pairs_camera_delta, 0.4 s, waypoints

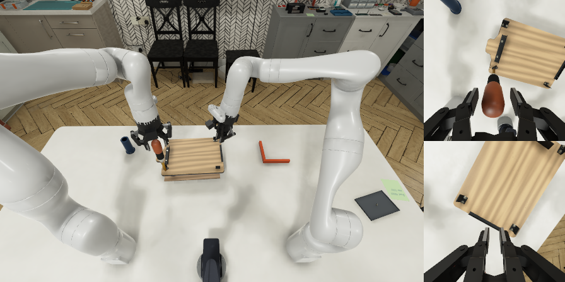R 38 -20 846, -19 68 71, -55 -67 50, 18. L -204 10 709, 0 63 78, 94 -26 21, 56. Camera 1581, 0 -63 -77

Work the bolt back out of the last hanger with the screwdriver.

R: position x=+6 y=+13 z=-25 rotation rx=+4.6 ry=-15.2 rz=-24.6 | L: position x=+0 y=+6 z=+0 rotation rx=+0.0 ry=+3.8 rz=+4.7
